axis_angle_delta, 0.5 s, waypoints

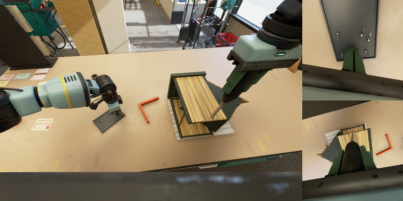R 391 -220 352, 1 1 -100, -12 99 1, 36. L 526 189 15, 0 0 -100, 90 43 0, 2. Base. Head 0 52. Camera 179 0 568, 62 0 -79, 0 -100 0

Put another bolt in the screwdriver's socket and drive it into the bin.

right position: -0.2 0.1 -0.7; rotation: -0.50 -0.82 0.28 0.1; gripper: 2.6
left position: 0.0 0.0 -0.1; gripper: 0.0
base: 0.0 0.0 0.0
